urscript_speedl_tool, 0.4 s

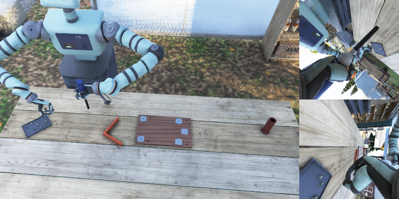R -580 1082 770, 18 74 -64, 96 0 27, 0, tips 14 33 90, 16 44 91, 6 37 57. L -379 880 741, -81 15 -57, 55 -14 -82, 0, tips 31 -54 86, 16 -29 61, 5 -28 60. Base. Camera 1905, 0 77 64, 100 0 0

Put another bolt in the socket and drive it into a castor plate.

speedl(in_tool([-0.024, 0.074, 0.003, 0.17, -0.10, 0.19]), a=5) # right
rq_move(255) # right
set_thumb([0.000, 0.000, 0.000]) # right
set_index([0.000, 0.000, 0.000]) # right
set_middle([0.000, 0.000, 0.000]) # right
speedl(in_tool([0.000, 0.000, 0.000, 0.00, 0.00, 0.00]), a=5) # left
rq_move(255) # left
set_thumb([0.000, 0.000, 0.000]) # left
set_index([0.000, 0.000, 0.000]) # left
set_middle([0.000, 0.000, 0.000]) # left
set_base([0.000, 0.000, 0.000])
